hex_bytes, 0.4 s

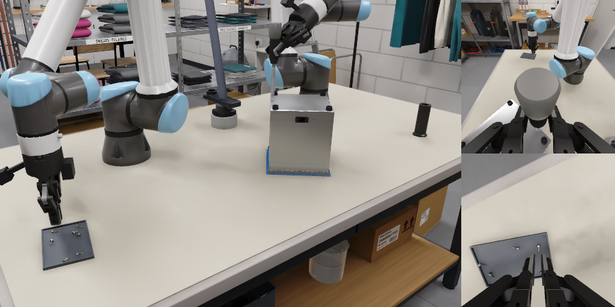R -382 467 773, 0 100 1, -23 -1 97, 10. L 129 185 1207, -67 56 -49, -59 0 81, 29. Camera 521, 0 39 92, 100 0 0

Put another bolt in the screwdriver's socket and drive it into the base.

80E8058747F97FB7F7E1F7F97FD816800800800C78
